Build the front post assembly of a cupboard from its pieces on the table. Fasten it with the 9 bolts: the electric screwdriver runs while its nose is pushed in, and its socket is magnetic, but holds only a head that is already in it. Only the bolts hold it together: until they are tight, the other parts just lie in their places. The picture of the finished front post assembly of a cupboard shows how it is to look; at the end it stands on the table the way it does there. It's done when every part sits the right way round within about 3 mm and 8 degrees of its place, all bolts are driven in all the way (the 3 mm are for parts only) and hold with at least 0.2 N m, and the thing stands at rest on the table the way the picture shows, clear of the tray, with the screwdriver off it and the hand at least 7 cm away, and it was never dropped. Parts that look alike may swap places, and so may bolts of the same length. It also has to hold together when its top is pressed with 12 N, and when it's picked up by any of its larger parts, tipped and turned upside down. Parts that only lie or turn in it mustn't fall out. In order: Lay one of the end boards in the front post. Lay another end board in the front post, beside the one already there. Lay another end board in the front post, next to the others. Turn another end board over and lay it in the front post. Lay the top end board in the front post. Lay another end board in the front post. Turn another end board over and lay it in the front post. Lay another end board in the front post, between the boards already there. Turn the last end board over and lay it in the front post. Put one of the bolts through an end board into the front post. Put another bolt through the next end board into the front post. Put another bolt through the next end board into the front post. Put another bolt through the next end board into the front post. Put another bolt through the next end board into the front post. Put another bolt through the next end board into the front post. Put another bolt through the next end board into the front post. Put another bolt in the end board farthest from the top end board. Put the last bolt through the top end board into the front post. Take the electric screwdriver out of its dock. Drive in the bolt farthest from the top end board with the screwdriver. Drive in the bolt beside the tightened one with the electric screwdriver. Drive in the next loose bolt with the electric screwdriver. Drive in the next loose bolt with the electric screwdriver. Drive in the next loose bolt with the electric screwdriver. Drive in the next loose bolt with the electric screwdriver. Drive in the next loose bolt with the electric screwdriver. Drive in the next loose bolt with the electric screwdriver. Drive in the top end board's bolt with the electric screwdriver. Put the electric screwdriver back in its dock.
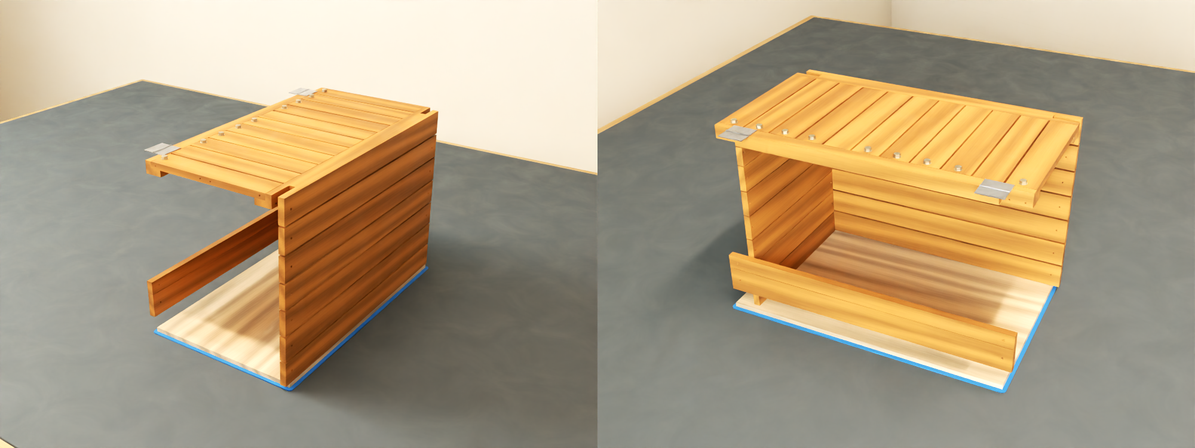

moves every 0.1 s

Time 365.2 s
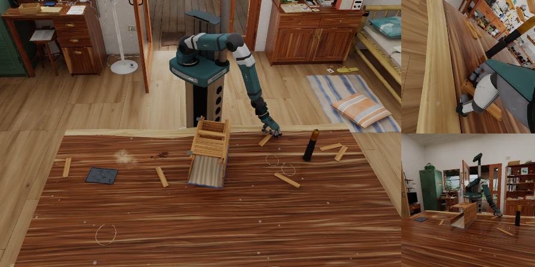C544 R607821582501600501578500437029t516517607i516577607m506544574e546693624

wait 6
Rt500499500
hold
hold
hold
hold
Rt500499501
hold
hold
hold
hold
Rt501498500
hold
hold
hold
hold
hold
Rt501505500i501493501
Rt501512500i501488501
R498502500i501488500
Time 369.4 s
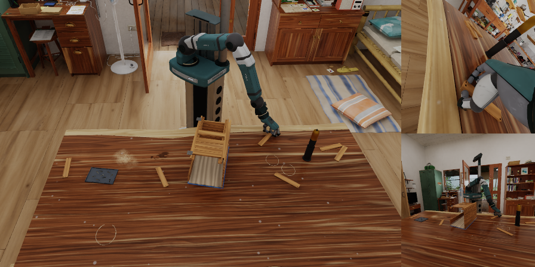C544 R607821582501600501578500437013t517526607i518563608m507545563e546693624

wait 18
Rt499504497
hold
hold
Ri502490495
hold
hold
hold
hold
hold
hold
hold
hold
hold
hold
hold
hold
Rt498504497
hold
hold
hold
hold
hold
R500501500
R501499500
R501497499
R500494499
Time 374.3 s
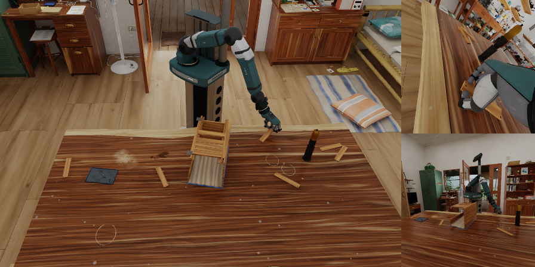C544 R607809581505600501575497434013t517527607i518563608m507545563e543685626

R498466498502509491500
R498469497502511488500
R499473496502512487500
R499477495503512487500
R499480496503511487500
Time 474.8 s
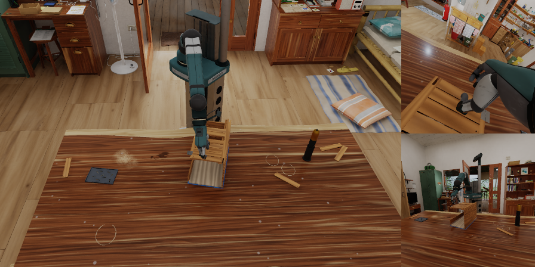C544 R508759488524597495478500402023t516520606i517573608m507544574e490677601

R468491500500505500500
R456496498500507500500
R450497496499508499500
R448500498500509499500
R448502502500509500500
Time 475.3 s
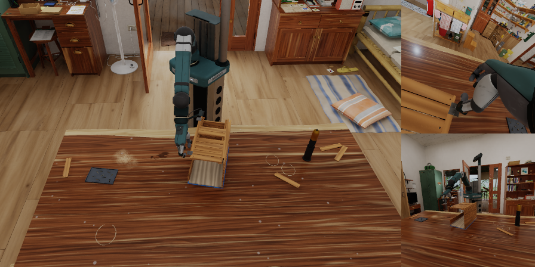C544 R483758488524597491464501407023t516520606i517573608m507544574e481675602

R448503505500508500500
R448500506500508500500
R448499507500509500500
R447498507499509500500
R447498508499509500500
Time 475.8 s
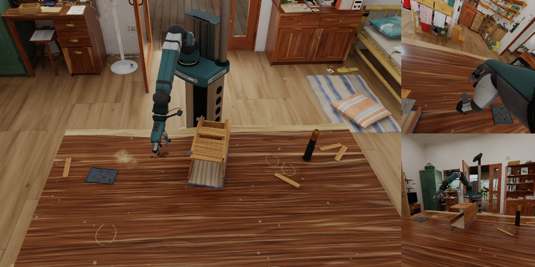C544 R456758491523596487450500413023t516520606i517573608m507544574e471673605

R447499510500509500500
R448500513500509500500
R449500515500509500500
R449500515500509500500
R449500515500508500500
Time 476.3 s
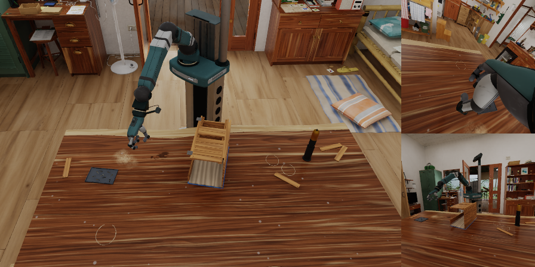C544 R430758499522596483437500423023t516520606i517573608m507544574e461672608

R449500516500508500500
R451498517499509500500
R452498520499509500500
R452499522500509500500
R453500525500509500500
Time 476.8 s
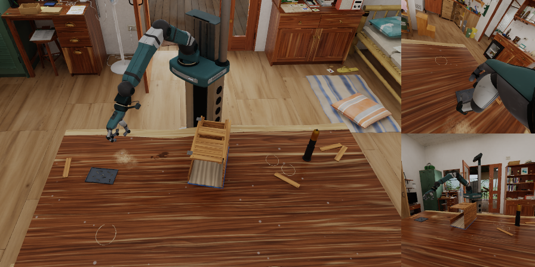C544 R404757509519596479425500434023t516520606i517573608m507544574e452671613

R454501527500509500500
R456501529500509500500
R457501530500509500500
R457500530500509500500
R457498529500508500500
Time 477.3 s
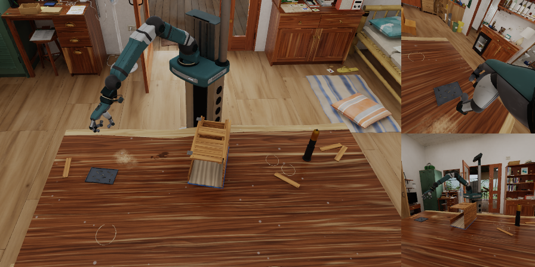C544 R382758525516596475415500447023t516520606i517573608m507544574e444669619

R458498530499508500500
R460500532499509500500
R461502535499509500500
R461502536500509500500
R463503537500509500500
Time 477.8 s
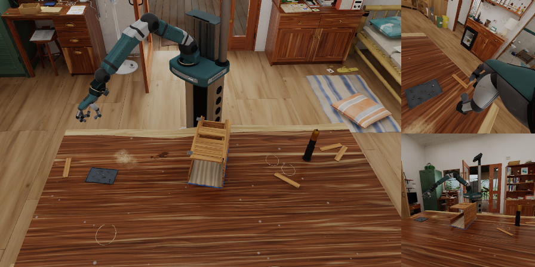C544 R361758543512595471408500462023t516520606i517573608m507544574e437668626

R465502538500509500500
R465502540500509500500
R464502541500509500500
R465502541500509500500
R468501541500509500500
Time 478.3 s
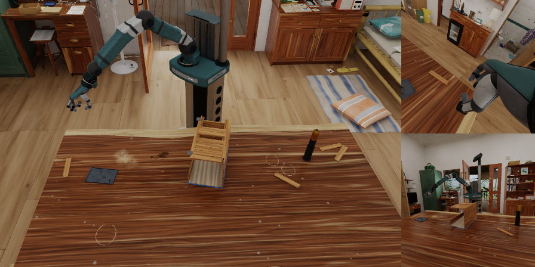C544 R344759564507595469403500478023t516520606i517573608m507544574e430668634

R470500543500509500500
R471499546500509501500
R472499547500509501500
R474499548500509500500
R476499548500509500500
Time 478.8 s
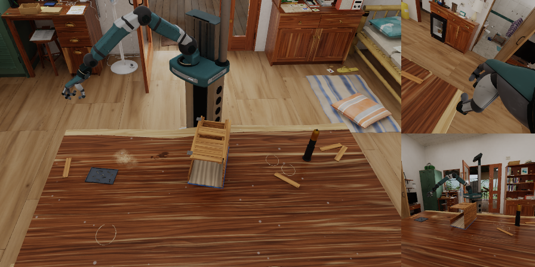C544 R330759588502595468400500494023t516520606i517573608m507544574e426666643

R477499547499509500500
R479501547499509500500
R481503549500509500500
R482503550500509500500
R483502549499509500500
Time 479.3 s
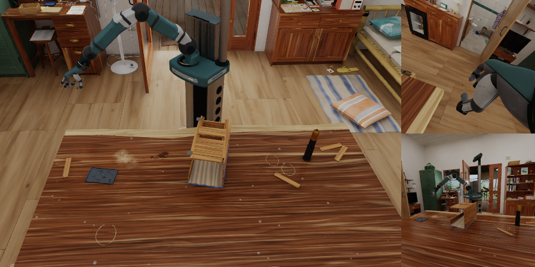C544 R320759613496594467401500511023t516520606i517573608m507544574e423665653

R485501550499509500500
R486500553500509500500t500499500i500501499
R488499553500509500500
R490499552500509500500
R493500552500509501500
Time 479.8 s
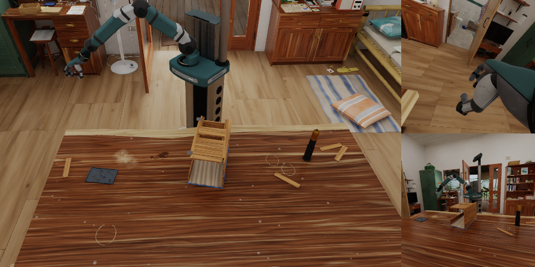C544 R314759640490594467404500528025t516519606i517574607m507544574e421664663

R494501553500509501500
R495502553500509500500
R496501553499510500500
R498500553499510500500
R501498554500509500500
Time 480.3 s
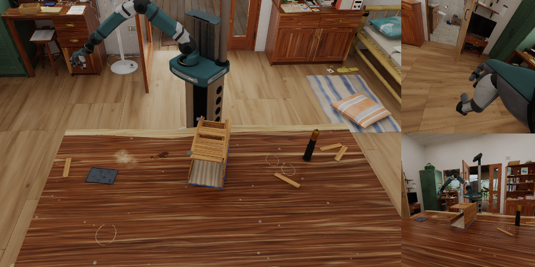C544 R312760668484593468410500544025t516519606i517574607m507544574e421663673

R502498554500509500500
R502498554500509500500
R503500550500509500500
R504500545500508501500
R505501536500506501500
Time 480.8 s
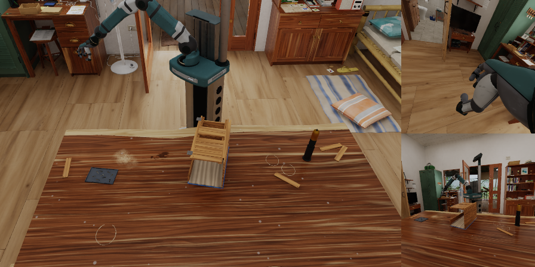C544 R314759693478593470419500558025t516519606i517574607m507544574e423662682

R506501527500505500500
R504501517
hold
hold
hold
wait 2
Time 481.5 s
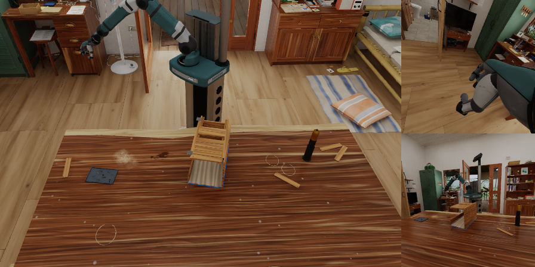C544 R316760699478593471421500561025t516519606i517574607m507544574e424662685

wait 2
R501500498 B500500504
R500500495500499500500 B500500509
R499500489500498500500 B500500516
R499500485500498500500 B500500523
R500500482500497500500 B500500529
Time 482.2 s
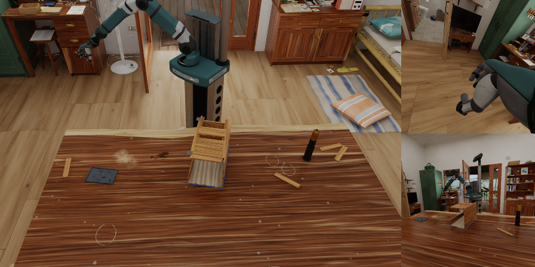C544 R315760687480593470417500555025t516519606i517574607m507544574e424662681

R501499482500497500500 B500500535
R501499483500497500500 B500500540
R501499483500497500500 B500500546
R502500483500497500500 B500500551
R503500484500498500500 B500500557
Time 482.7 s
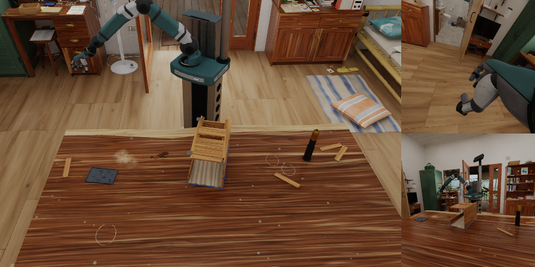C544 R319760650487593466407500536025t516519606i517574607m507544574e426662667

R504500485500498500500 B500500561
R504500486500498500500 B500500565
R504500487500498500500 B501500569
R505500488500498500500 B501500573
R506500489500498500500 B500500577
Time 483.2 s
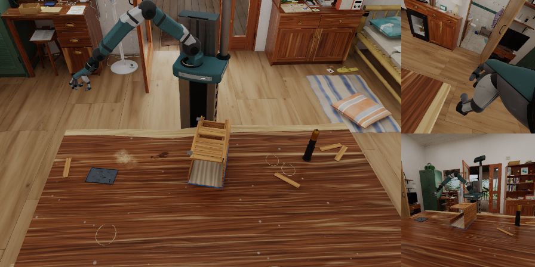C544 R336760602497593463400500508025t516519606i517574607m507544574e433661648

R506499491500498500500 B500500580
R505499493 B500500581
R504500494500499500500 B500500583
R504501495 B500500585
R504500496500499500500 B500500586
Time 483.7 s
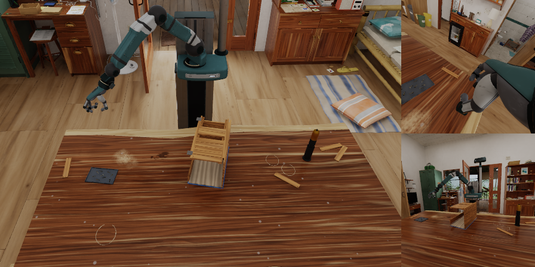C544 R371760555509593464403500475025t516519606i517574607m507544574e448661631

R504500497 B500500586
R503500498 B501500587
B501500586
B500500586
R498499501 B500500584
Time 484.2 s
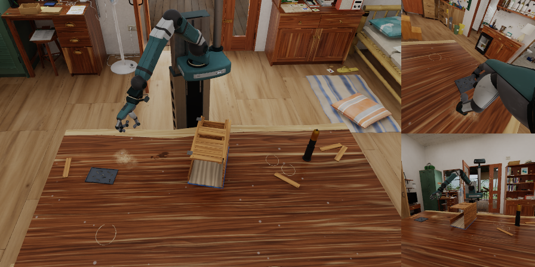C544 R420760523520593469416500445025t516519606i517574607m507544574e468661620

R497499502 B500500582
R496500501500501500500 B500500579
R495500501 B500500576
R493500502500501500500 B500500573
R492500502499501500500 B500500570
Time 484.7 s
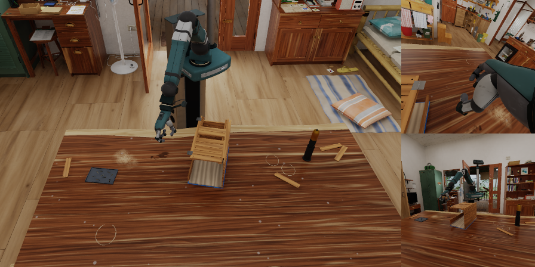C544 R467759509528593476435500424025t516519606i517574607m507544574e487661616

R490500501499502500500 B501500566
R489500501500502500500 B501500561
R488500500500502500500 B500500556
R487500500500502500500 B500500551
R486499500500502500500 B500500546
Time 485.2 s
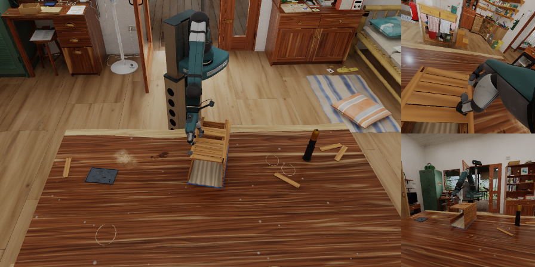C544 R501759508532593481450500413025t516519606i517574607m507544574e500661616

R485500499500502500500 B500500541
R484500499500503500500 B500500535
R484500499500503500500 B500500528
R483500498500503500500 B500500522
R482500498500503500500 B500500516
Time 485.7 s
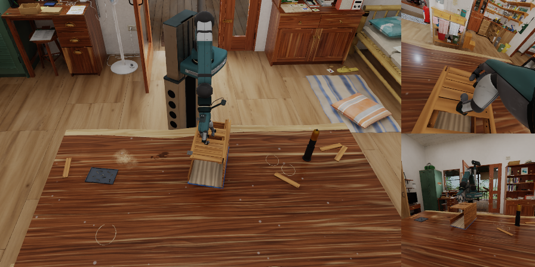C544 R514760509533593484457500410025t516519606i517574607m507544574e505662617

R482500498500503500500 B500500510
R482500498500503500500 B501500505
R486500498 B505500507
R498500499 B512500517
R514500501500498500500 B520500531
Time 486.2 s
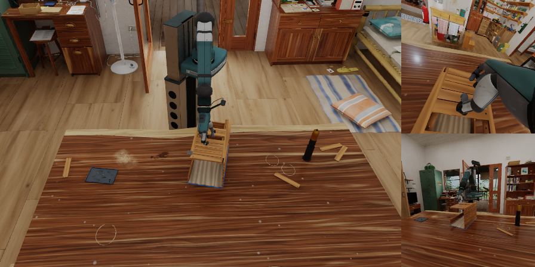C544 R516759508533593484457500410025t516519606i517574607m507544574e508662616

R526500504500496501500 B527501543
R531500506500494501500 B534501554
R530500507500495500500 B540502562
R527500507500496500500 B545503570
R523500508500496500500 B548503575
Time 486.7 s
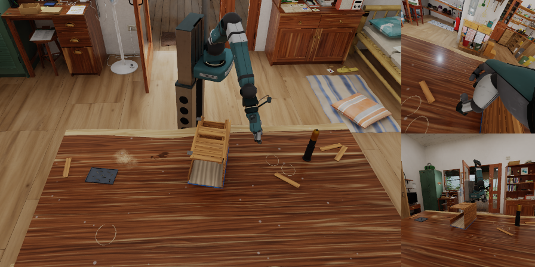C544 R582760513536593494484500401025t516519606i517574607m507544574e543662614

R518499508500497500500 B550503577
R512500506500498500500 B551504579
R508500505 B551504579
B550504576
R497499499 B547503571
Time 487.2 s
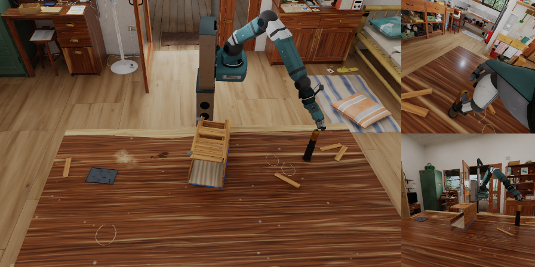C544 R657760539536593506517500401025t516519606i517574607m507544574e588662623

R492499495500501500500 B542503564
R488499490500503500500 B536502556
R486499487500503500500 B530502546
R484500483500504500500 B524501535
R481500480500505500500 B516501523
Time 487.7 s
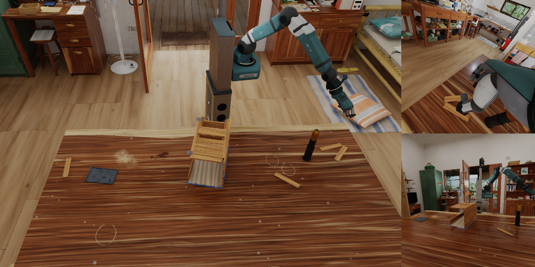C544 R694760560535593511531500405025t516519606i517574607m507544574e613662632

R479500477500505500500 B508501511
R478499476500505500500
R481499479500505499500
R487500486
R493500493500501500500
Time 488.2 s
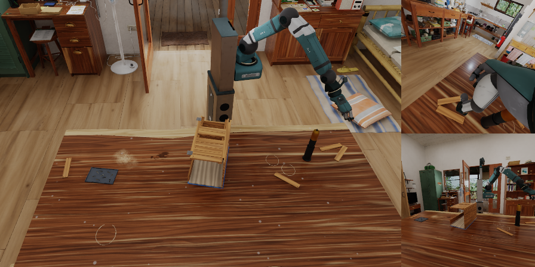C544 R688759553536593509525500403025t516519606i517574607m507544574e612662630

R497500497
R499500499500500500500
hold
hold
hold
hold
B500500500
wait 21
R500506500
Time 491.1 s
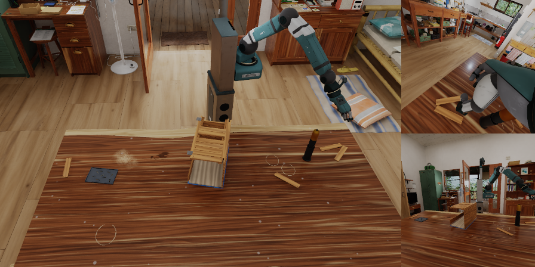C544 R688759552536593509524500403025t516519606i517574607m507544574e612662630

R499516500
R500528501
R501538502
R502545504500499500500
R503549504
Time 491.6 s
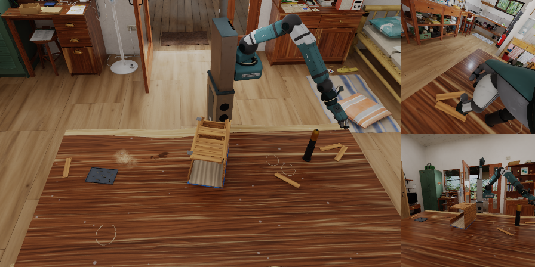C544 R688776553535593509525500403025t516519606i517574607m507544574e616669625

R504550503
R503551503
R502550503
R500549503499499500500
R499545502
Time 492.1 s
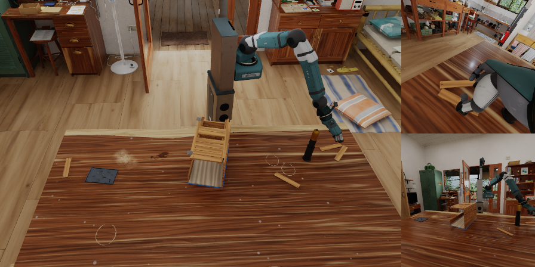C544 R689803554535593510526500404025t516519606i517574607m507544574e624686618

R500539501
R500530501
R500520501
R500513501
R500510501
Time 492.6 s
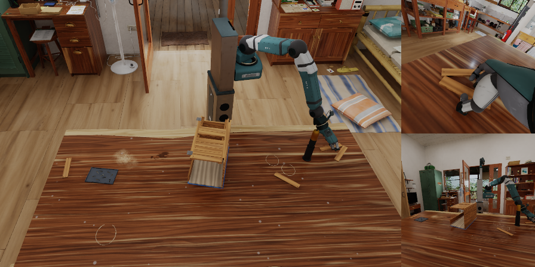C544 R690817555535593510527500404025t516519606i517574607m507544574e627697615

R500509501
R499509501
R499507501
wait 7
Rt500500501
hold
hold
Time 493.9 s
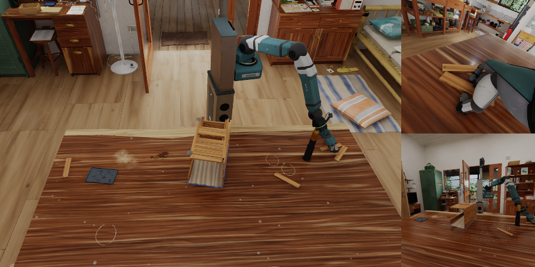C544 R689821556535593510527500404024t516520606i517574607m507544574e628700614

hold
hold
hold
Rt500501500
hold
hold
R500501499
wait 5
Rt499500500
Rt500503500i500497500
Rt501511500i501488500
hold
Rt501510500i501495500
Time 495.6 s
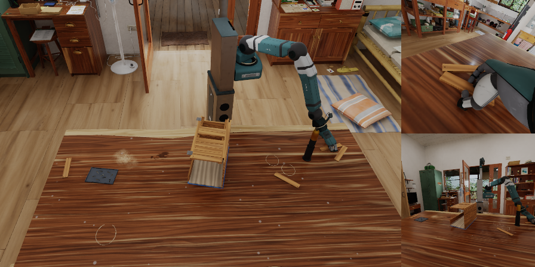C544 R689821555535593510527500404012t518527606i517565608m507544574e628700614

Rt499500500
Rt499496499i500498499
Rt499498499i501495498m500500497
Rt500500499i501495498
Rt500502499m500500497
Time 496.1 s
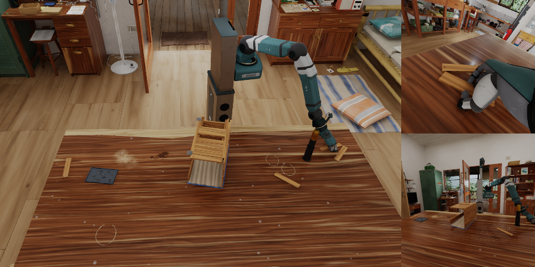C544 R689821555535593510527500404013t517526606i518564607m507544571e628700614

Rt500505499i500495499m500500497
Rm500500497
Ri501494498m500500497
Rm500500497
Rm500500497
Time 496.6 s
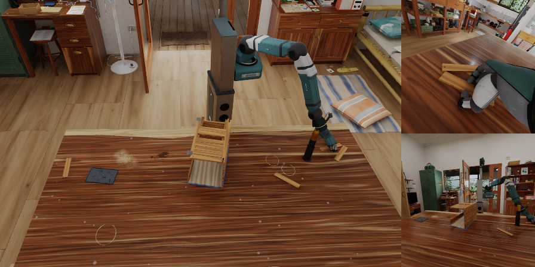C544 R689821555535593510527500404012t518527606i518564608m507544566e628700614

Rm500500497
Rm500500497
Rm500501498
hold
hold
Ri501493497
hold
hold
hold
hold
hold
Rt500503498
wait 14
R500500499
R500498500
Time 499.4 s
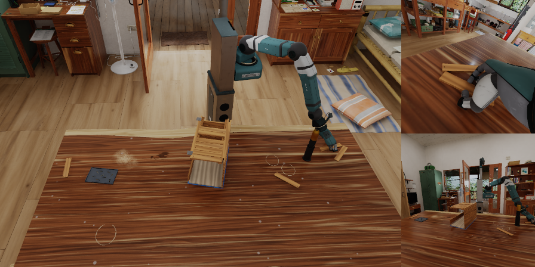C544 R689821555535593510527500404012t518527607i518564608m507545563e628700614

R501496500
R501493499t500503498
R500489500
R499485501
R497478503
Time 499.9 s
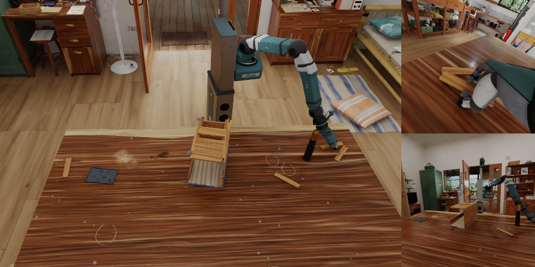C544 R689816555535593509527500404012t518527607i518564608m507545563e627696615

R494472506500501499500
R490465510501502499500
R487462513501502499500
R486460515501502498500
R486459516501502498500
